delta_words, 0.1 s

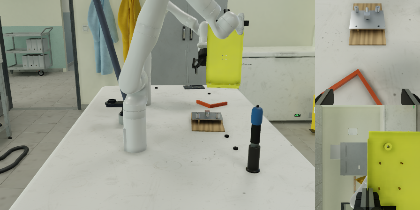R 321 56 1572, 20 0 98, 0 100 0, 0. L 274 349 1897, -6 77 -64, -100 0 9, 85. Camera 1303, 0 28 96, 100 1 0

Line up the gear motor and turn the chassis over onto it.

R down 12 away 39 tipaway 0 close 1 L tipaway 0
